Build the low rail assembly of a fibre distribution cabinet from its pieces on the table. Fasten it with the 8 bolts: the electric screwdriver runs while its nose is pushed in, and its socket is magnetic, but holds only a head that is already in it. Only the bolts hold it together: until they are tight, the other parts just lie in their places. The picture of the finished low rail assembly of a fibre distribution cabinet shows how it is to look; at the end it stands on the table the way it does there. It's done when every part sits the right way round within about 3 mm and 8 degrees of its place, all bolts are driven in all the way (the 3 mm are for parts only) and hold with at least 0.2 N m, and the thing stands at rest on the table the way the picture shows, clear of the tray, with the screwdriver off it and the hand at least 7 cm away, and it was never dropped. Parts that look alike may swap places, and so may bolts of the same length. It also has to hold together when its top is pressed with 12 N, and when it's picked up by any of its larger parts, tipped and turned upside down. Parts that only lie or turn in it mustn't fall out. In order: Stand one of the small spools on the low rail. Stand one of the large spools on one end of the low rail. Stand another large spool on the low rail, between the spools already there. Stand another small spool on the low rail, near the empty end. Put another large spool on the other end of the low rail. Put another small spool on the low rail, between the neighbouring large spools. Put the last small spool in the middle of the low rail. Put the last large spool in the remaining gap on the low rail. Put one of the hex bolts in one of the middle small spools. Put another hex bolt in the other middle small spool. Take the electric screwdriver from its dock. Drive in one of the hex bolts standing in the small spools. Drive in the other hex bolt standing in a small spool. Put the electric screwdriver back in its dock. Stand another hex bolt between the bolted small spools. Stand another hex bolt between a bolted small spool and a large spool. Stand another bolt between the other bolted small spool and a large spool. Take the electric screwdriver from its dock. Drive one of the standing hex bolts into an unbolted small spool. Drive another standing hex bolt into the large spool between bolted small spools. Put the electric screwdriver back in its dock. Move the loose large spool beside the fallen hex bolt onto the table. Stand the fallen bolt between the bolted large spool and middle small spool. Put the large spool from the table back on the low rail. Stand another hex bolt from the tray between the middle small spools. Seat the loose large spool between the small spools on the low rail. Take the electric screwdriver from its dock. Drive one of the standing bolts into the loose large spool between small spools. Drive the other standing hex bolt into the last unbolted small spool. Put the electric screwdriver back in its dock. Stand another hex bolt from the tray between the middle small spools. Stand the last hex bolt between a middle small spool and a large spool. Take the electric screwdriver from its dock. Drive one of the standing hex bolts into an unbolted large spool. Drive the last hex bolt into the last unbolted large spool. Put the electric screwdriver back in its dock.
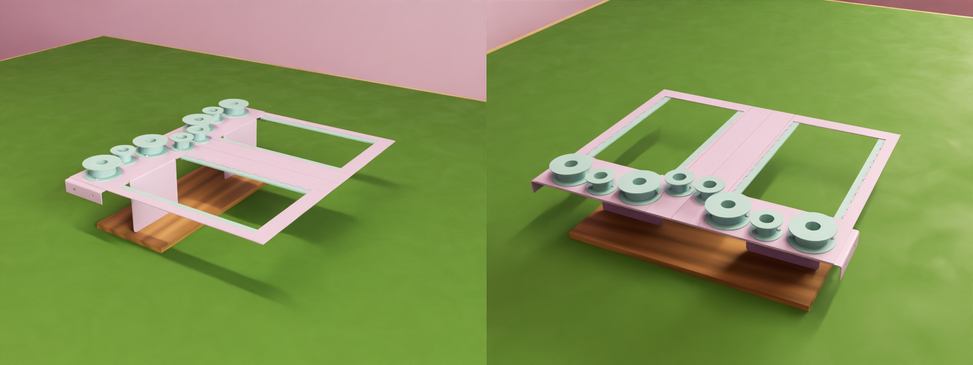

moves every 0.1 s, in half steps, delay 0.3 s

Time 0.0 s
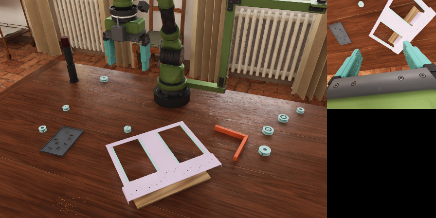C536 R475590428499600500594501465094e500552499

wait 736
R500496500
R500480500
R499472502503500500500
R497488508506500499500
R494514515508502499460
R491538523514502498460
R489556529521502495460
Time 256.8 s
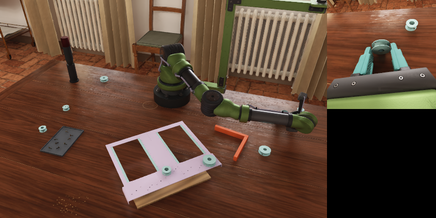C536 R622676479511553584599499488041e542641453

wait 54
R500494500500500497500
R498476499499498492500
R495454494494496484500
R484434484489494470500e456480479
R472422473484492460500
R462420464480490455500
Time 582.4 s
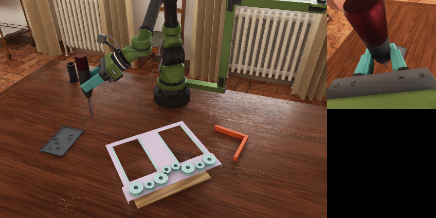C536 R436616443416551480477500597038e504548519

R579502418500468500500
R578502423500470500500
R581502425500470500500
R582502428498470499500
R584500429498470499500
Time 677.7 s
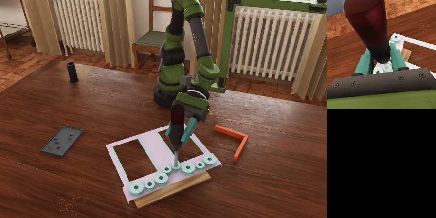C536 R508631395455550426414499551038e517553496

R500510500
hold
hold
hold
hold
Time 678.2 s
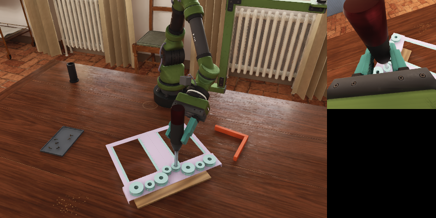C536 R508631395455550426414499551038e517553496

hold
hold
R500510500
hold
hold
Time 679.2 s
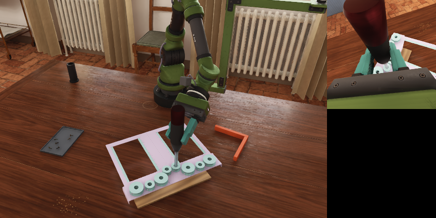C536 R508632395455550426414499551038e517553496

hold
hold
hold
hold
hold
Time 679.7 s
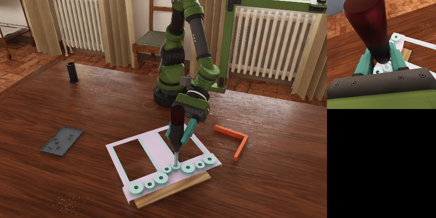C536 R508632395455550426414499552038e517553495

hold
hold
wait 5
Re489502492
hold
hold
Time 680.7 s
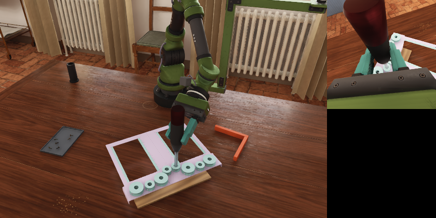C536 R508632395455550426414499552038e517553495

hold
hold
R500504500501498498500
R501496498501494498500
R501494498500492500500
R501498498498492499500
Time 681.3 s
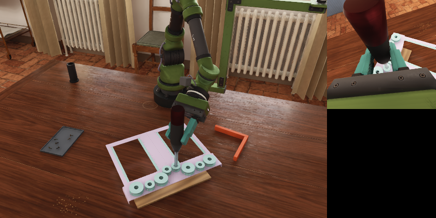C536 R507632395455550426414500552038e516553495

R501496498
R501496498
R501494498
hold
R501492498
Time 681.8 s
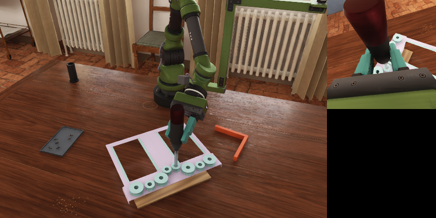C536 R507631395459551424412500547038e515552497

hold
R501490498
hold
hold
hold
hold
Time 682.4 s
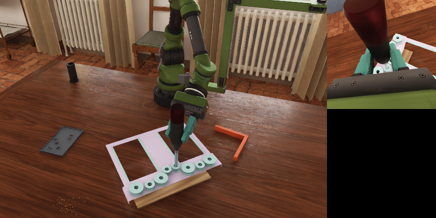C536 R508630395460551424412500547038e514552497

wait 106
R500494500
R500480500
R497462500
R488460506500504500500
R474466513500510500500
R451476522500518500500
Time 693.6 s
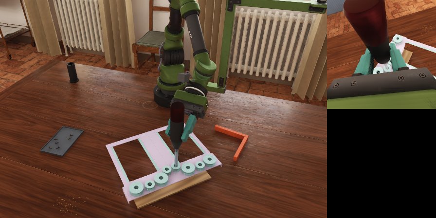C536 R508628395460551424412500547038e514552498

R429484531500522500500
R413492541500526500500
R404496550500530500500
R403496559499532502500
R407496564499532502500
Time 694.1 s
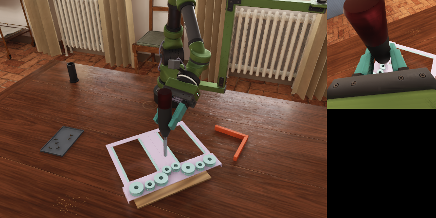C536 R497620400451551429418500557038e512550505

R407496567500532500500
R407496567500532500500
R410496569500530500500
R411496575500530500500
R415496577499532502500
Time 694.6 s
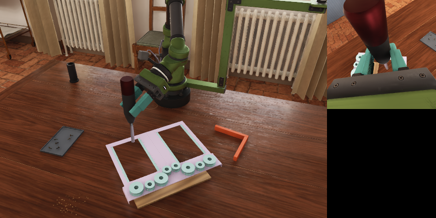C536 R470620416432551447438500579038e509549512

R418496579499532502500
R423494583500532500500
R425496587500532500500
R429496585500530500500
R432492587500530500500
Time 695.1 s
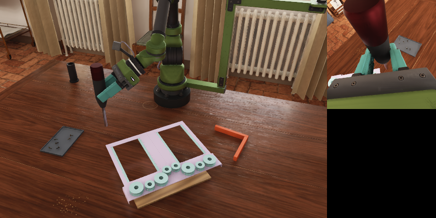C536 R446619436420550469464501593038e507548518

R434492588502532501500
R434494591500532503500
R435494594499532502500
R438492596500532500500
R442492594500530500500
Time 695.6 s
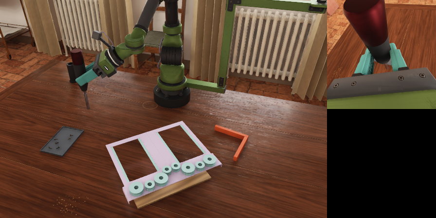C536 R426618461414551494494501600038e506548523

R444492595500530500500
R447494597502532501500
R450494599502532501500
R456494601499530502500
R461492602499530502500
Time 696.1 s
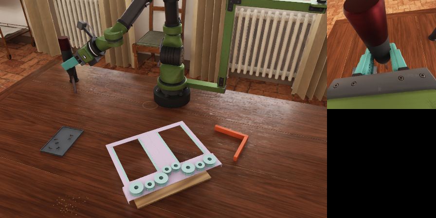C536 R408616487416551520523501597038e505548523

R461494602502532501500
R460494603502532501500
R462494603500530500500
R465494602500530500500
R470492603502532501500
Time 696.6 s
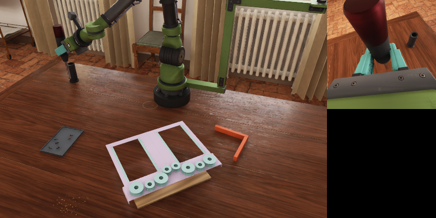C536 R397615513425551541549501587038e501548517

R471492604502532501500
R475494602499530502500
R478500602499530502500
R484514586502526501500
R489530565502522501500
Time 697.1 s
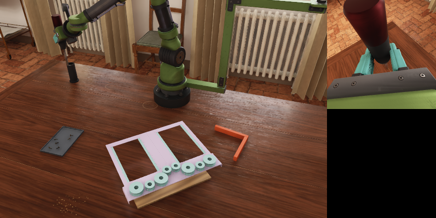C536 R386614545443551564575500566038e489552508

R494548540502516501500
R497566518500512500500e450534470
R499582504
R500588500500502500500
R501580498
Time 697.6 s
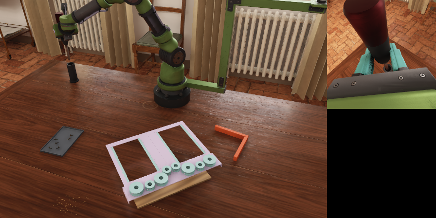C536 R382619566458551575588501548038e474558504

R501562498
R501540498
R501522498
R501512498
R498510499502500501524
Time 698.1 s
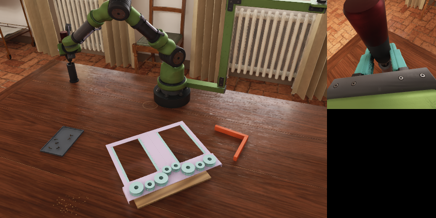C536 R382641567461551577590501544038e462569496

hold
hold
hold
hold
hold
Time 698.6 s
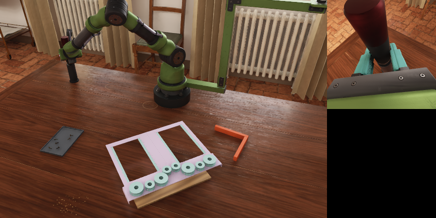C536 R382647567461550577590501545046e460572494

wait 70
R503498492
R512494476
R520490453494500501500
R527486426483502510500
R530492409473506518500
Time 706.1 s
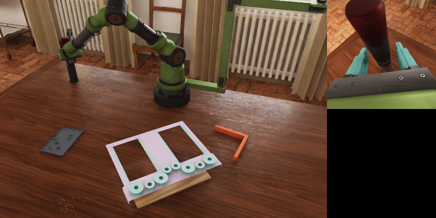C536 R382646566461550577590501544062e460571493

R528504400462510523500
R521514393454512524460
R513522390454514521460
R512528392453518518460
R515530391454520514500
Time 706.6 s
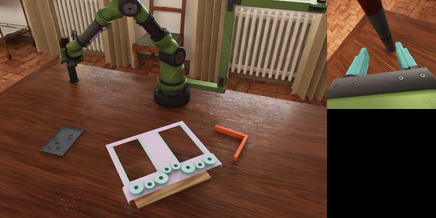C536 R389644546457560568590520539062e474562493

R517530392454520510500
R518528393455520508471
R517528392458522505500
R515530391458526500500
R514530393461528497500
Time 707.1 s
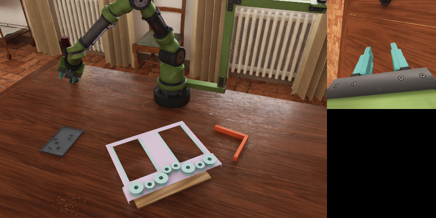C536 R394652516456578545589546508035e480559495

R516526394463528494500
R517526395465528490500
R517526395466530489500
R517526395470530487500
R517524395473530483500
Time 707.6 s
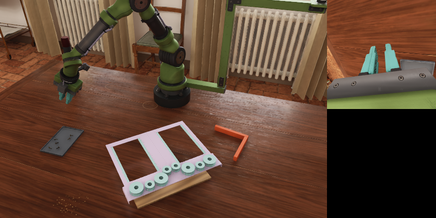C536 R398659486464591523585542468020e478561492

R517524395477532481500
R515524398480532479500
R514528410485530480500
R509532431490524483500
R505530455492516487500
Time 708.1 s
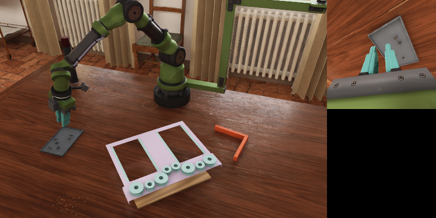C536 R403666459480598507576520438020e471568485

R502526480496510492500
R501518496498506496500
R500508500
hold
hold
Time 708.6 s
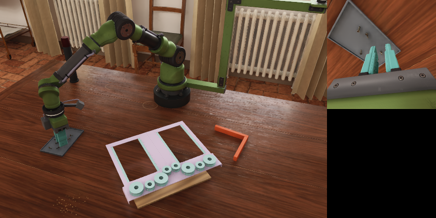C536 R405674440496600499561501421020e465579477

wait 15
R500500500500500500490
R497500500
R496502502500502500500
R496504502500504500500
R496506502
R497508500500502500500
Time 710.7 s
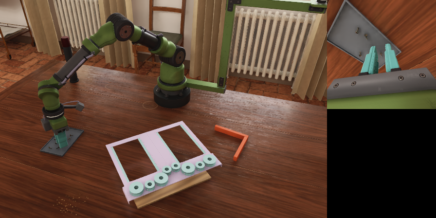C536 R405676440497600498560500420020e464580477

R497508500500502500500
R500508500
R500508500
R500506500
R500504500
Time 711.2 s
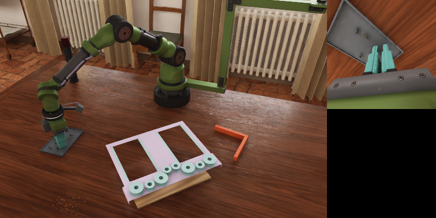C536 R404677441497600498558500418010e463581477

hold
hold
hold
hold
hold
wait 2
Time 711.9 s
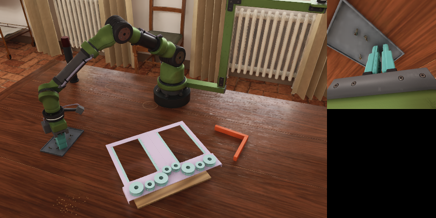C536 R405679441497600498558500418010e463581477

hold
R500500500500500500497
hold
R500500500500500500507
R500500500500500500507
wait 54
R503486500498502499500
R506466499497504498500
R520450492492506490500
R539440483488508482500
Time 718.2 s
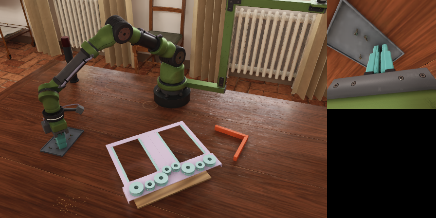C536 R405678441498600498558500418006e463581477

R557436474487510476500
R569438468487510474500
R577448466489510470500
R584460466492510470500
R588472464495510469500
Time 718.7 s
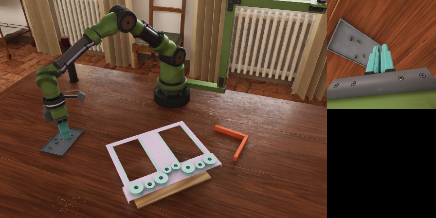C536 R415663436511599489550485415006e466574482

R593480460496510468500
R597488455500508466500
R597494455502508465500
R596498457505508465500
R596496457509506462500
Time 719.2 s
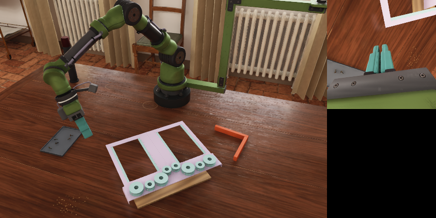C536 R439654426537591480534467412006e471569484

R596496457511504464500
R596496457512504465500
R596496457517504465500
R596496457520502465500
R592494455522500464500
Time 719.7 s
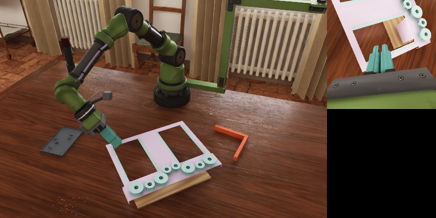C536 R466653414565574484517465408006e472573478

R591488454524498466500
R587486456526496469500
R582484460527496472500
R567494466523496477500
R551506472518496481500
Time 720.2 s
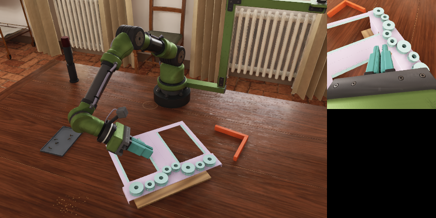C536 R492651401586552497508482402006e473584466

R531514483514498488500
R515518493507500493500
R504514498502500497500
hold
hold
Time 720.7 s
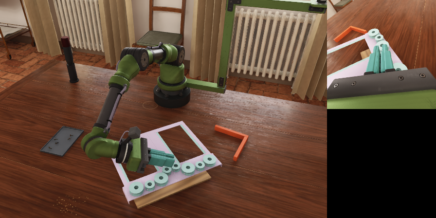C536 R506652394593535509510499400006e477599456

hold
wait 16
R503502500
R506504499501498498500
R504506501
R502506501
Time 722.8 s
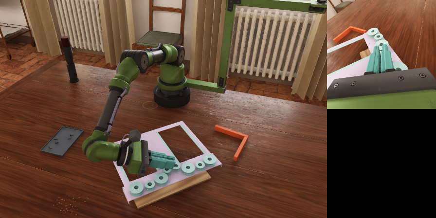C536 R507653394593535509510500400006e476601456

R500508503
R499508502
R498506503
R498504503
R498504503
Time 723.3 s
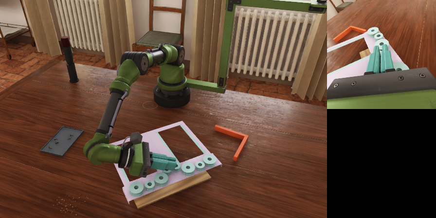C536 R507655394594534510511500401006e477602455

R498504503
R498502503
hold
hold
hold
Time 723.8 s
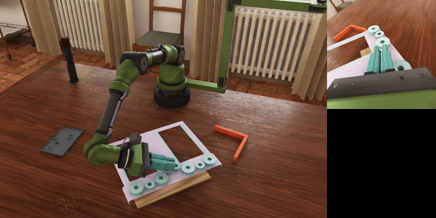C536 R507656395594534510510500401006e476602455

R500500500
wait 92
R500500500500500500514
R500500500500500500505
hold
hold
R500498500499500502500
R497486500493500503500
R492472501485498504500
